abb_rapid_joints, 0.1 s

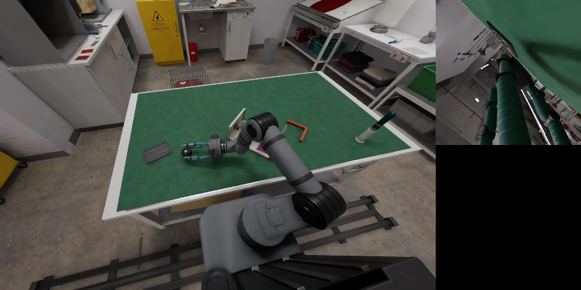R joints 89 -105 70 97 92 86 -103, 492 223 61, 25 95 -19, -5 -18 -98, 64. Torso joints 651. Base. Camera 13 152 716, 58 -13 -80, -22 -98 0
MoveAbsJ [89.3,-104.9,69.6,97.1,92.0,85.9,-103.0], vmax, fine, tool0;
g_MoveTo 64.2;
Set_torso [650.5];
Set_base [0.0,0.0,0.0];

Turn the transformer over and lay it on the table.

MoveAbsJ [90.8,-106.9,76.9,90.8,92.3,90.0,-105.5], vmax, fine, tool0;
g_MoveTo 56.4;
Set_torso [659.6];
Set_base [0.0,-0.1,0.0];
